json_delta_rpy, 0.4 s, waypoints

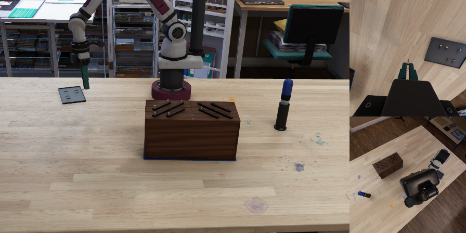R 122 -345 101, 8 9 -99, -92 -37 -11, 6. Camera 1669 -161 808, -87 9 -48, 8 100 4

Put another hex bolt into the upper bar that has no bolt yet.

{"arm": {"position": {"x": 112.1, "y": 83.5, "z": 69.1}, "rotation": {"roll": 18.2, "pitch": 0.1, "yaw": 1.7}, "grip": 0.01}}
